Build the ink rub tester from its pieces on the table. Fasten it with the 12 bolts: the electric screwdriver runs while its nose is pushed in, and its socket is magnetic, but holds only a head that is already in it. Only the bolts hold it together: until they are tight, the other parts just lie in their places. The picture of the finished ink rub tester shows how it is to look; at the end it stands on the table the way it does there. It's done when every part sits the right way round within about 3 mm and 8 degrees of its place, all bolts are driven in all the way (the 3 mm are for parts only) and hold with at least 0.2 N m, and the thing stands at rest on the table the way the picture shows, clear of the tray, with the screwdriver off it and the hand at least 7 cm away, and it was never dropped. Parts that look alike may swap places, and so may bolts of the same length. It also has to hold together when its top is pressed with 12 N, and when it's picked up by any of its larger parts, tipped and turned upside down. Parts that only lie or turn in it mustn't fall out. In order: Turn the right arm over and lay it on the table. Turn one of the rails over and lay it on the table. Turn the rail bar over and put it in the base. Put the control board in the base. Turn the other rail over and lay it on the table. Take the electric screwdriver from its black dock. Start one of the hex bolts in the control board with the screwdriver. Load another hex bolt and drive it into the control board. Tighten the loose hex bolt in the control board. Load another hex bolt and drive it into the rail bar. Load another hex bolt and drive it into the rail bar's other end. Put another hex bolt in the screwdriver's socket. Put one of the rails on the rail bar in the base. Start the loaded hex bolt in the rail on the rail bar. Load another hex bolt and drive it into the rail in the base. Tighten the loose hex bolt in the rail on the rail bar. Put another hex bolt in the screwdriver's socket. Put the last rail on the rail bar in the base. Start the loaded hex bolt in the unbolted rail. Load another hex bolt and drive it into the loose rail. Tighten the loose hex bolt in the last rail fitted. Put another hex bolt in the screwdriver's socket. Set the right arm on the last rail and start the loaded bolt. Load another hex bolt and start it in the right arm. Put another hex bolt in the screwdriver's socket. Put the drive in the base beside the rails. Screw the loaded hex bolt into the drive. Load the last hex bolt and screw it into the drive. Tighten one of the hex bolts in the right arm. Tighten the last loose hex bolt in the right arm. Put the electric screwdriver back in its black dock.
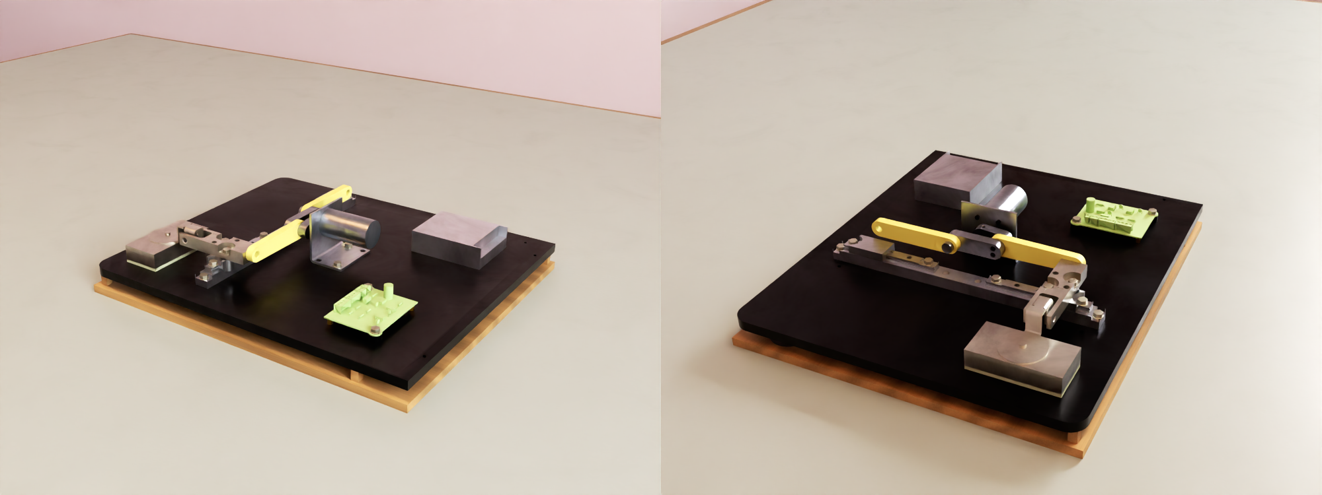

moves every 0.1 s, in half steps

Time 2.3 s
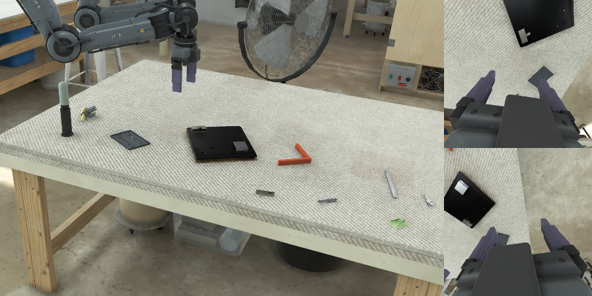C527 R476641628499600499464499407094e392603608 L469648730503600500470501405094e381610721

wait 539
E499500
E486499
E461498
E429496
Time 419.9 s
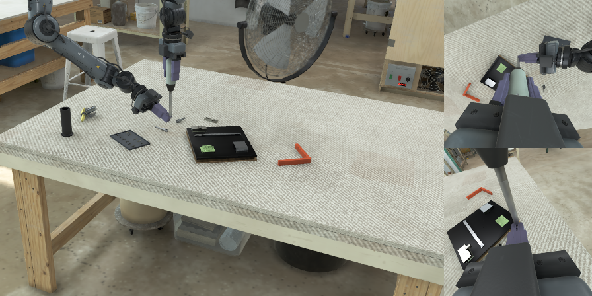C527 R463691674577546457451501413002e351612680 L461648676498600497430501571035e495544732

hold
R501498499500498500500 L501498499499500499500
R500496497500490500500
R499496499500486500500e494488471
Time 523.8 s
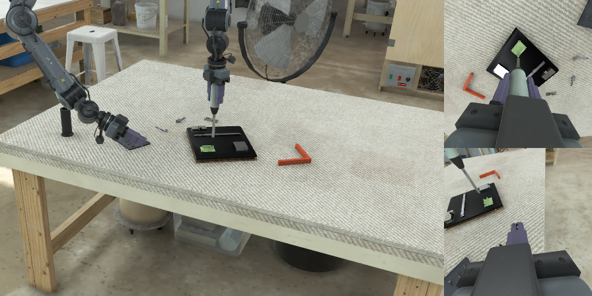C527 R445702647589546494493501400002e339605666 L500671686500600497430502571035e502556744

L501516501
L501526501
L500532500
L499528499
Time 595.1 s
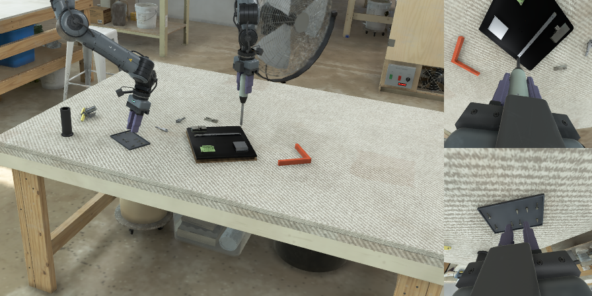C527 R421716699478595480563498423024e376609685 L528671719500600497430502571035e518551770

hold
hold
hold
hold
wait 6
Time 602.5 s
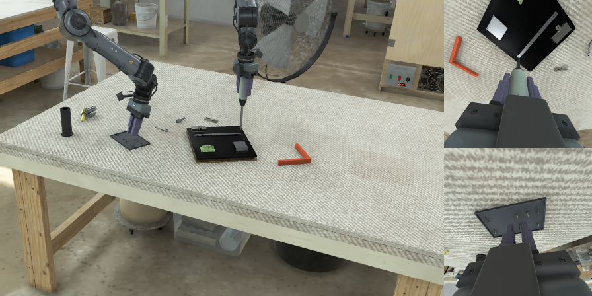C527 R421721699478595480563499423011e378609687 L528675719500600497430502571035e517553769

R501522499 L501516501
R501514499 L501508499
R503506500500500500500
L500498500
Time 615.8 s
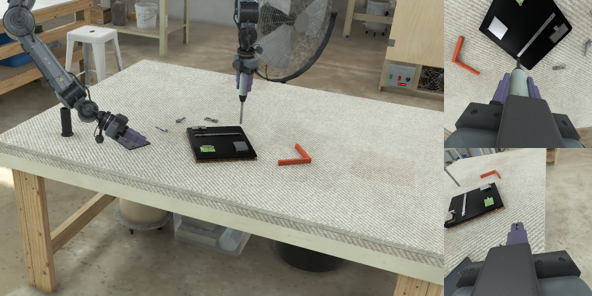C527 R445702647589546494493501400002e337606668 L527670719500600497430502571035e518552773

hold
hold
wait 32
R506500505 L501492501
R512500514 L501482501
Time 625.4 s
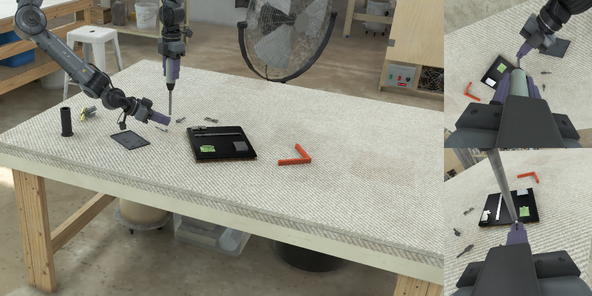C527 R463692674585546526529501404002e347604663 L460647677499600497430502571035e496548733

R503486503501488501500
R504492501
R500498503
hold
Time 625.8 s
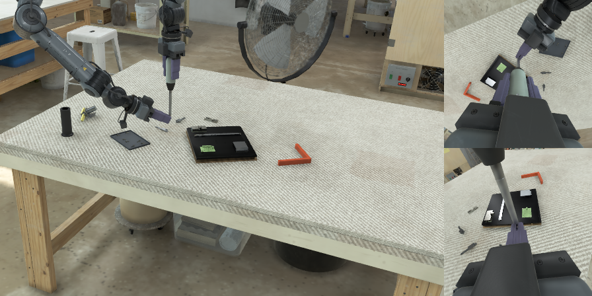C527 R464691675584546529532502405002e348602661 L460647677499600497430502571035e496548733

hold
R500500497
hold
R501498496500496500500
R501496499500488500500
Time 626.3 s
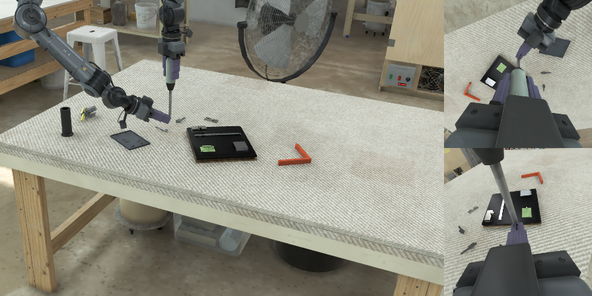C527 R464691675583546530533502406002e349602661 L460647677499600497430502571035e496548733

R503496500499488499500
R501496501500504497500e497498500
R500498503501520499500
R497498503500524500500
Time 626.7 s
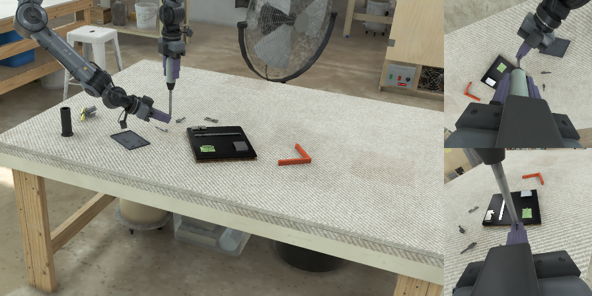C527 R464690675584546528531501405002e348601661 L460646677499600497430502571035e496547733

R500496500500518500500
R501494499501502499500
R503494497500490497500
hold
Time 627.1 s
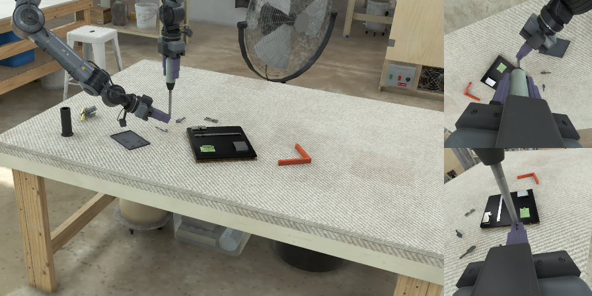C527 R464690675585546525527501404002e347602662 L460646677499600496430502571035e496547734

hold
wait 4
L500502500
hold
R500496500
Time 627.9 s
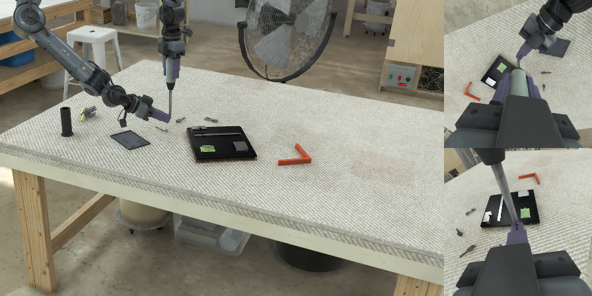C527 R464690675585546526528501404002e347602661 L460646677499600497430502571035e496547733

hold
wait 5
R500502500
R500506500
hold
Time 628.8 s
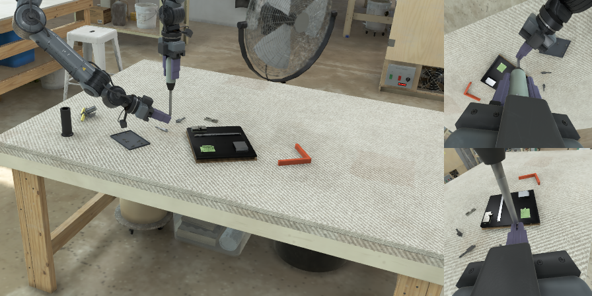C527 R464691675585545526528501404002e347602662 L460647677499600497430502571035e496547733

R497500500
R497498500
R497498500
R500498500
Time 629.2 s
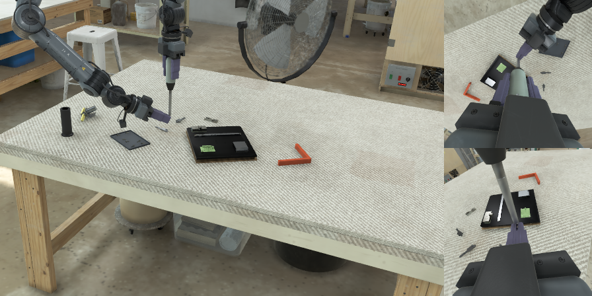C527 R464690675585546526528501404002e347602662 L460647677499600497430501571035e496547733

R504498498
hold
R500500500500498500500
R500500500500490500500 L499498499501500501500
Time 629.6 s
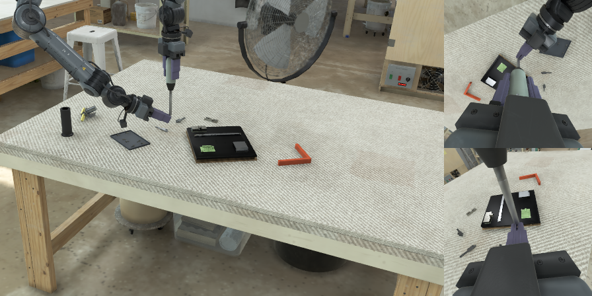C527 R464690675585545527530501405002e347602662 L460647677499600497430502571035e496547733

R500498497500484500500 L500498500
R500496497500498500500
R500498503500516500500
R499500504501524501500 L497500503
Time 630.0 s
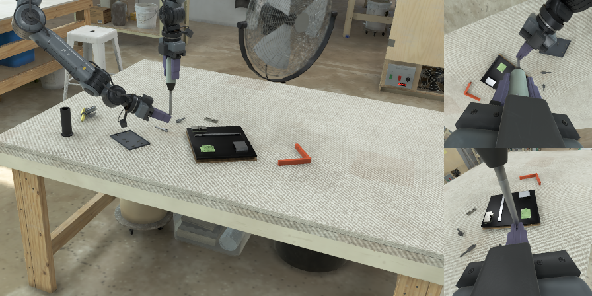C527 R464690675585546525527501404002e347602661 L460647677499600497430501571035e496547733

R499498499500522500500
R501498496500508500500
R501498499500492500500
R501498499
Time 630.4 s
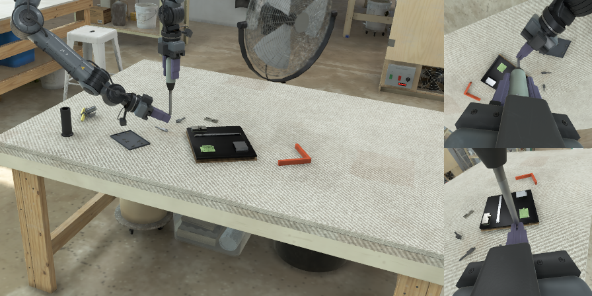C527 R464690675586546522525501403002e345603663 L460646677499600496430502571035e496547733

R501498499501496499500
hold
hold
hold
R500498500
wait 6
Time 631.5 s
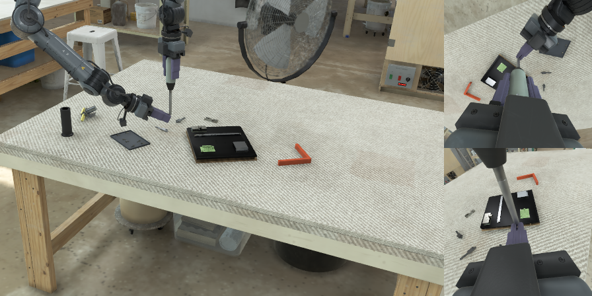C527 R464690675586546523525502403002e346603662 L460646677499600497430502571035e495547733

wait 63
R501500499500500500514
R501500499500500500509
hold
hold
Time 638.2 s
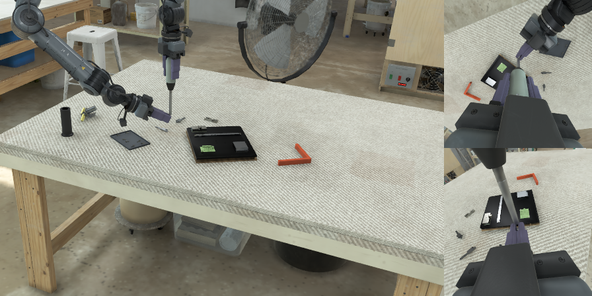C527 R464690675586546523525501403010e346603662 L460647677499600497430502571035e495547733

hold
hold
hold
R494502500
R490506499
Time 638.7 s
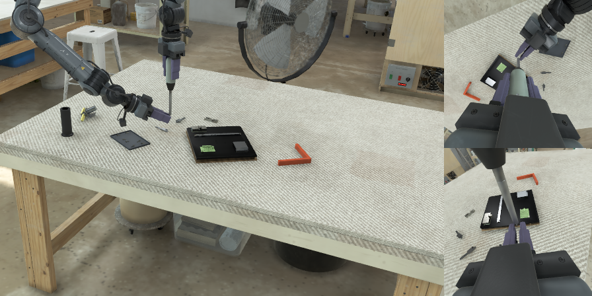C527 R463690675586546523525502403011e345603662 L460647677499600497430502571035e495547733

R481510497
R474514493
R475514491 L507500504
R484510494 L516500512
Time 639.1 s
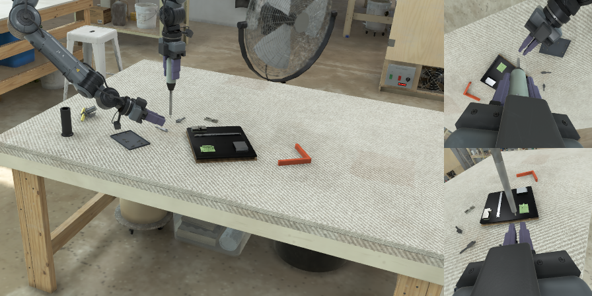C527 R458693673586546523525502403011e343603663 L461647678499600497430502571035e496547734

R494504497 L533500527e525492523
L546500539
L559502551
L568506562
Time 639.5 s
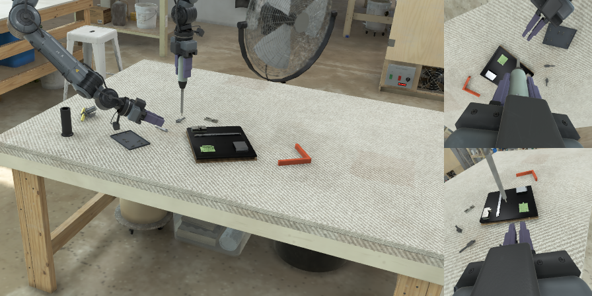C527 R458693673586546523525502403011e343603663 L472648687499600497430502571035e504546742

L574506564
L575506563e543488566
R500500500e498500496 L575504563
L573502566
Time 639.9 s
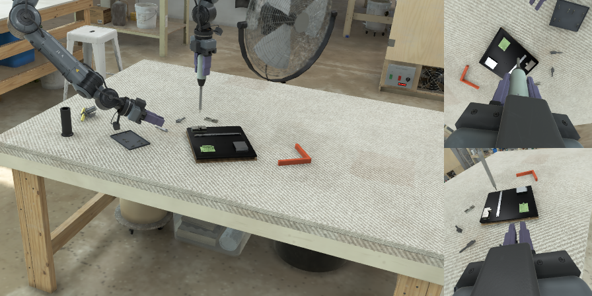C527 R458693673586546523525502403011e343602663 L489649701499600497430502571035e514544757

L573500568e534486573
L571496564
L565498562
L557500557
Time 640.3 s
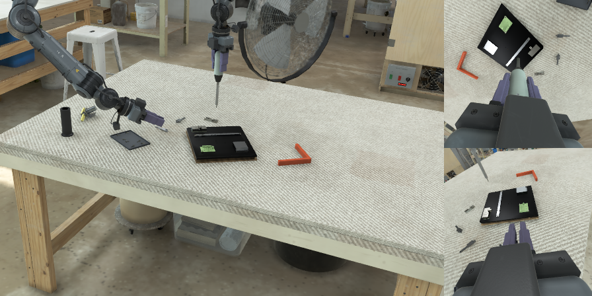C527 R458693673586546523526502403011e343603662 L504649716499600497430502571035e520542773

L539500540
L524500521
L512500508
hold
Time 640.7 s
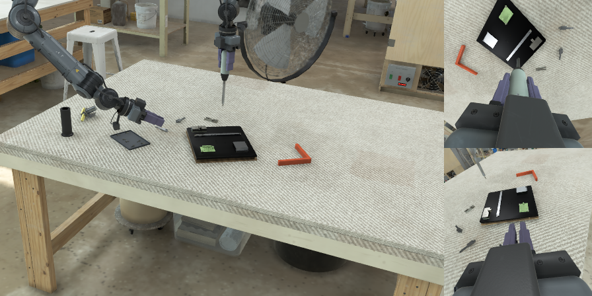C527 R458693673586546523525502403011e343603662 L508650720499600497430502571035e522542780

L501498501
hold
hold
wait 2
B500502500
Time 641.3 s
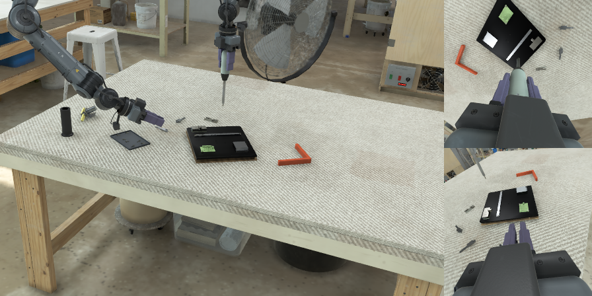C527 R458693673586546523525502403011e343603662 L508650720499600497430502571035e522542780

B501511500
B503525500
B505540500
B507550500
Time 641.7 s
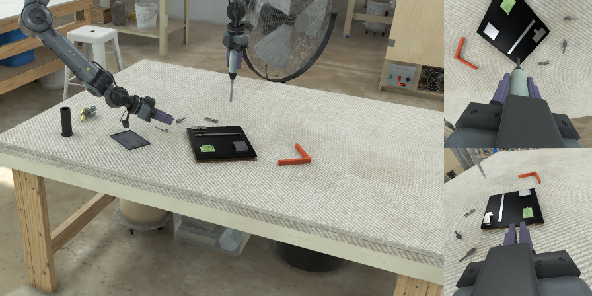C527 R468693680586546523526502403011e351603668 L519650727499600497430502571035e530542786

B507554499
B507552499
B506544500
B504533500
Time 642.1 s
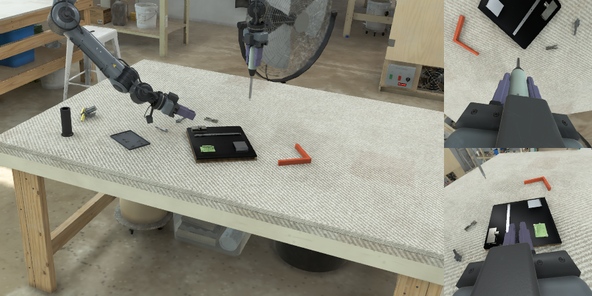C527 R487693693586546523525502403011e370603681 L538650740499600497430502571035e549542799

B502518500
hold
hold
hold
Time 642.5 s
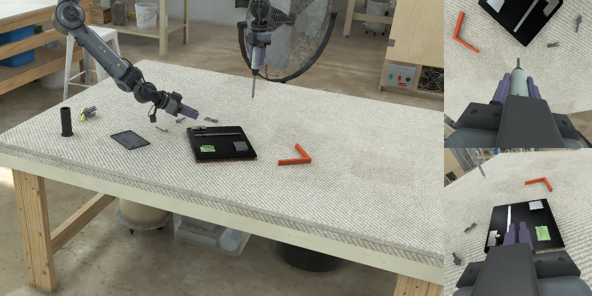C527 R488693694586546523525502403011e373603684 L539650741499600497430502571035e552542801

hold
hold
hold
hold
hold
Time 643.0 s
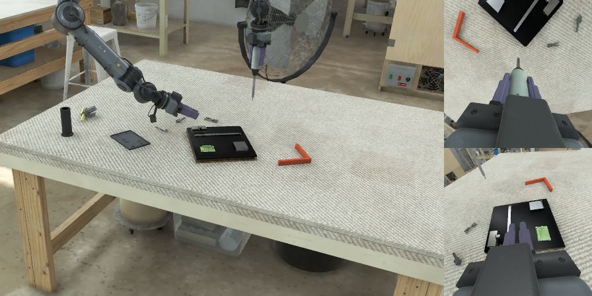C527 R488693694586546523525502403011e373603683 L539650741499600497430502571035e552542801

hold
hold
hold
hold
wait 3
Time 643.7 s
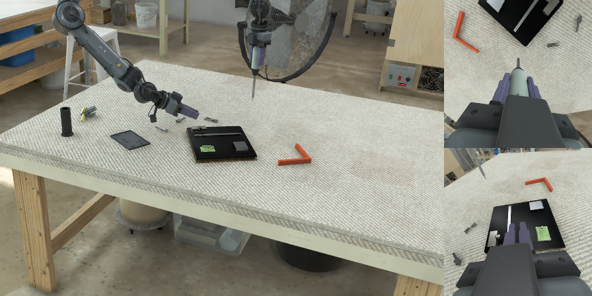C527 R488693694586546523525502403011e373603684 L539650741499600497430502571035e552542801

hold
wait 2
R500500500500500500505
R497502503500502503500
R492506509502506507507
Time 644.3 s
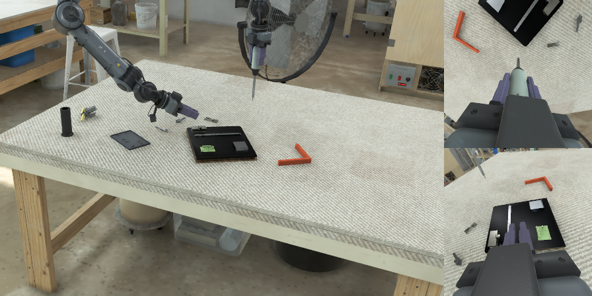C527 R488693695585547522524502403016e373603684 L539650741499600497430502571035e552542801

R484512518502512515500
R477516528504518525507
R469524534507524534500
R461532537509530538508
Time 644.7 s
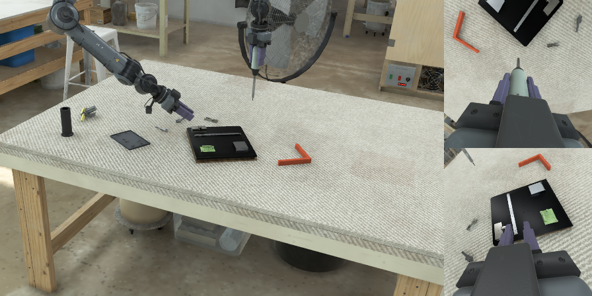C527 R481698701576563512508510401031e368604685 L539650741499600497430502571035e552542801

R455534541508532539500
R456536543508530542507
R456534543508530542500
R453532546508532542507e507516525
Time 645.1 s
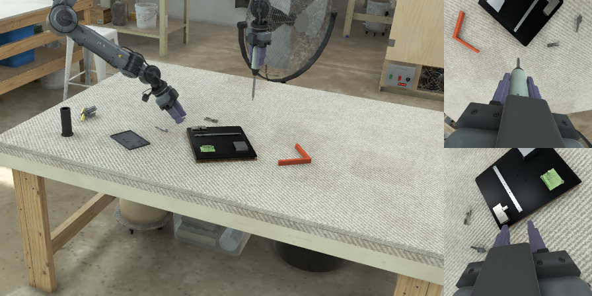C527 R470706710554584501480514403046e365607691 L539650741499600497430502571035e552542801

R449532548508532545500
R452530548508530542507
R453530546508532542500
R453530546509532543505
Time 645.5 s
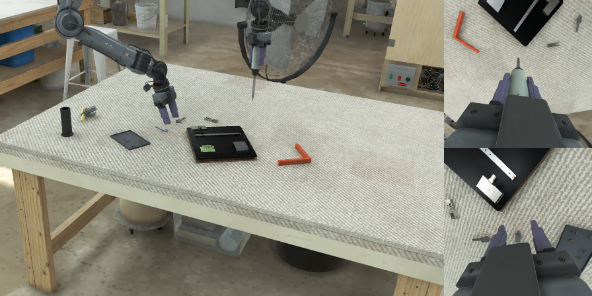C527 R457713721524597497453509412059e368612700 L539650741499600497430502571035e552542801

R458526543508528539500
R462522539506524535500
R470516530504518525500
R483510519502512515500
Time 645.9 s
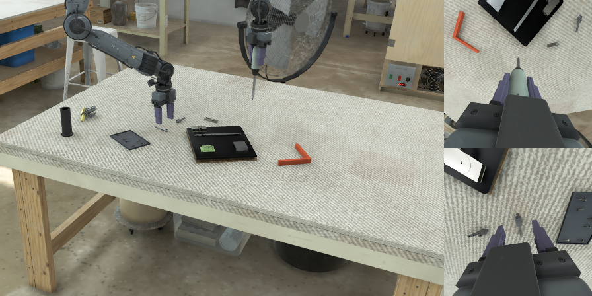C527 R449717730502600499438501422059e373616712 L539650741499600497430502571035e552542801

R490504508502506510500
R497502503502502504505
hold
hold
